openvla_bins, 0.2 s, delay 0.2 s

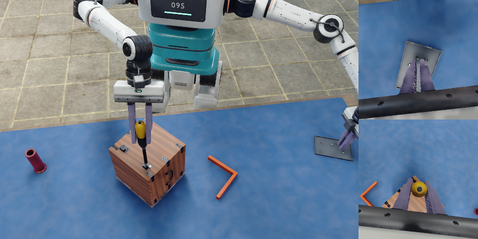R -108 55 901, -1 91 40, -100 -2 2, 30. L 667 103 1286, -1 63 78, 19 77 -61, 9. Base. Camera 1091, 1 -63 -78

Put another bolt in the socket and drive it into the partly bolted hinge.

128 129 127 128 128 128 0 128 128 128 128 128 128 19 128 128 128
